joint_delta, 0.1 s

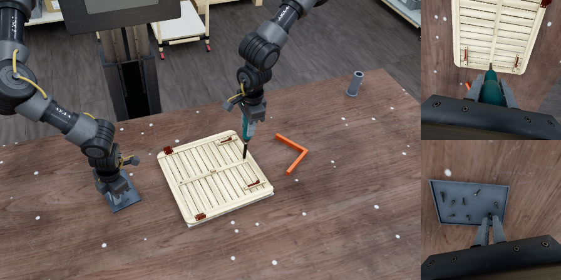R joints 75 12 -126 80 -51 -10 -141, 494 -161 27, 2 -4 -100, 86 50 0, 10. L joints 95 37 -123 108 -60 -5 -111, 475 285 187, 0 0 -100, -100 0 0, 34. Torso joints 855. Base. Camera 1189 -86 1007, -63 22 -74, 32 95 1

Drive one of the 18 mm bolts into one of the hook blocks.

R492497497486507502492501 L494500499497503496497466 B500500500
